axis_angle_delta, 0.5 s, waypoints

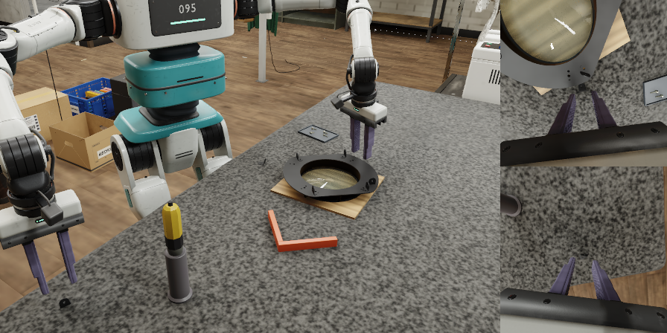R 541 -484 820, -1 0 -100, 2 -100 0, 38. L 456 380 802, -6 19 -98, -100 -2 5, 36. Base. Camera 1240 -520 1400, -73 48 -49, 55 84 0

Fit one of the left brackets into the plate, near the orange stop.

right position: 0.0 0.0 0.0
left position: -0.2 0.5 -2.8; rotation: 0.40 -0.92 0.01 2.8; gripper: 3.1
